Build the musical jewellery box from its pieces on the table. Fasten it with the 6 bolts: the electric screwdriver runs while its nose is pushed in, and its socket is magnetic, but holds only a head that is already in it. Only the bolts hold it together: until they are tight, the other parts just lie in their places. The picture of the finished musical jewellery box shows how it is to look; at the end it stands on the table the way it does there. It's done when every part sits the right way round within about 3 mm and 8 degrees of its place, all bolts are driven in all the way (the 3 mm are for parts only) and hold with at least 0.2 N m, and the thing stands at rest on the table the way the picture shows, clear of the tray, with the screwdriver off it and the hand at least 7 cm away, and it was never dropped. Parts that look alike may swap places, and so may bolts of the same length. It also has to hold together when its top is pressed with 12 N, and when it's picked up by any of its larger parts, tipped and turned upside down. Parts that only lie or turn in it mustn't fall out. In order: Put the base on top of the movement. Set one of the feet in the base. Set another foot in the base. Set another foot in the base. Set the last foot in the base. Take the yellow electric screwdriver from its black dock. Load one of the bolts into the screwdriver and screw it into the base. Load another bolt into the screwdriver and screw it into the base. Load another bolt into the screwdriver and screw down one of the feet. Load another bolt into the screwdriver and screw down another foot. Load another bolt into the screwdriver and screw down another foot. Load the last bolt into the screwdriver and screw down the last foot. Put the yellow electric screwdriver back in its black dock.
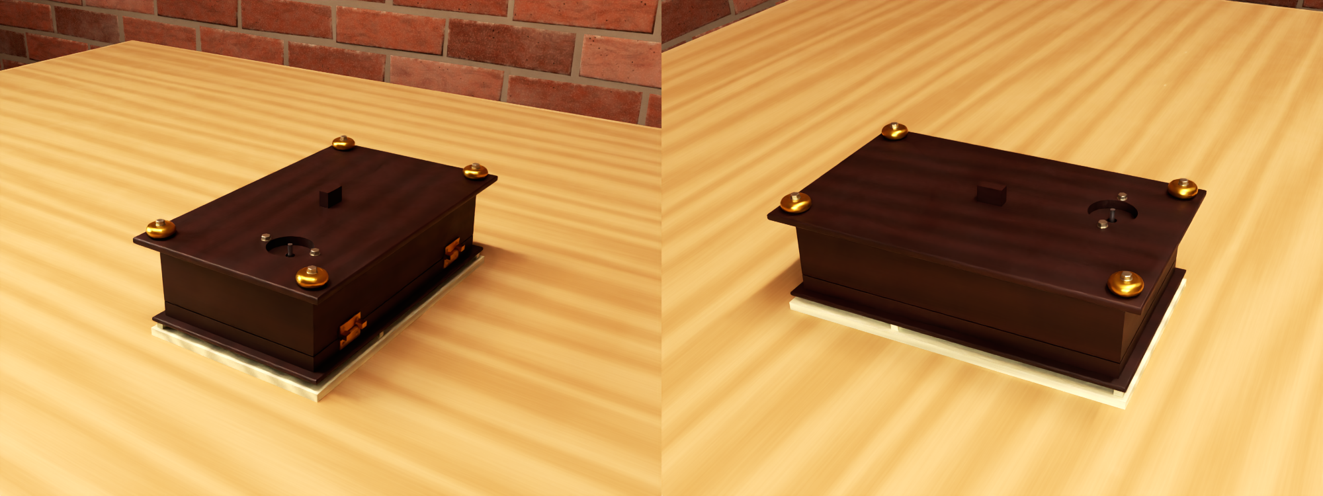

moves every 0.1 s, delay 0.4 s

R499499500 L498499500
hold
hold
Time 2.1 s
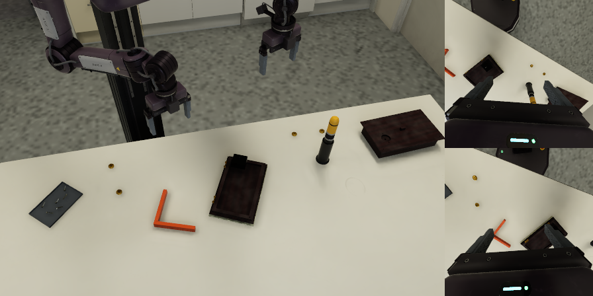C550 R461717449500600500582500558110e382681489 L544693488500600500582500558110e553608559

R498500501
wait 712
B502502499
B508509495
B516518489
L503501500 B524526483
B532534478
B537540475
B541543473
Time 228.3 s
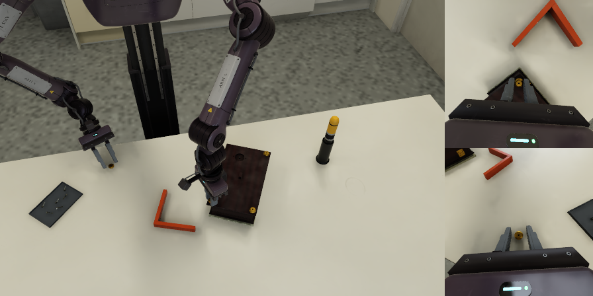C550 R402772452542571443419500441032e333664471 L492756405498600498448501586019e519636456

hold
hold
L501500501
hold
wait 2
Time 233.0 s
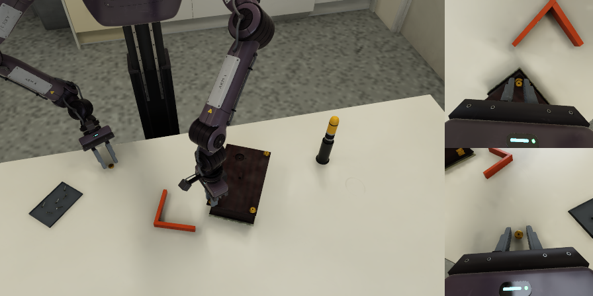C550 R403774453542571443419500441032e334665471 L493756405498600498448501586019e519636456

R501501501500500501468
hold
R501500501500500500500
hold
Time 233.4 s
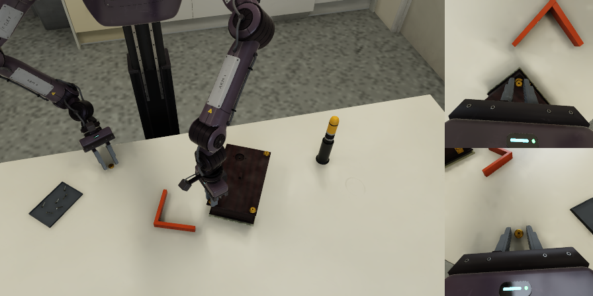C550 R402775452542571443419500441032e335666471 L493756405498600498448501586019e519636456

hold
hold
hold
hold
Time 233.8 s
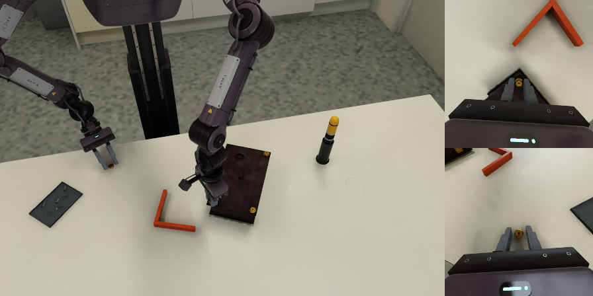C550 R402775453541571443419500441020e335666471 L493756405498600498448501586019e519636456

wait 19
L501500501500500500515
L501500501500500500510
hold
hold
hold
hold
hold
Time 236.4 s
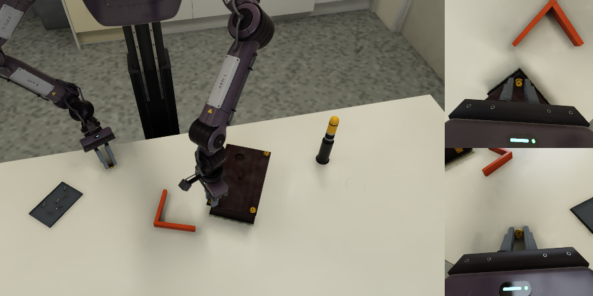C550 R402775453541571443419500441019e335666471 L493757405499600498448501586034e519636456

R501494501 L500494501
R501486501 L500488502
R501475500501502496500 L500480502499500502500
R503466500502505492500 L499473503499499506505
R506460500505509484500 L498467507498498513500
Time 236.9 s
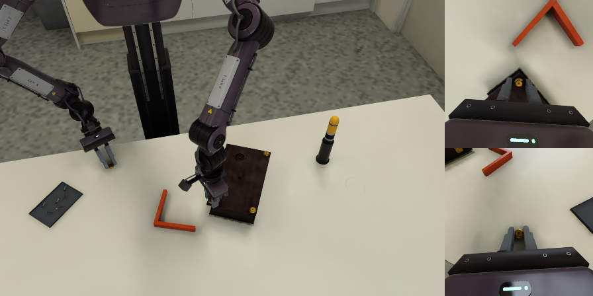C550 R403774453541571443419500441019e334665471 L492756405499600498448501586029e520636456

R510456500509512476500 L496463512496497521503
R516456499512514472500 L494464520496496526500
R520458498513514471500 L493467528496497528500
R526463497514513471500 L492474534496497529500
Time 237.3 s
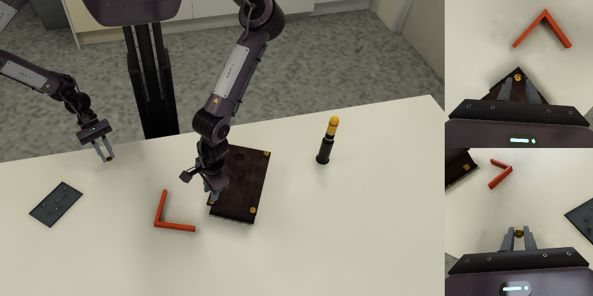C550 R404760452546568443416514448019e327657471 L492745406488599496447497585029e531628459

R531468495515511471500e500497496 L492480537497497529500
R536475495517510472500 L492486539497497529500
R541480495518509472500 L491490541497497529500
R542486495519508472500 L491492542498498529500
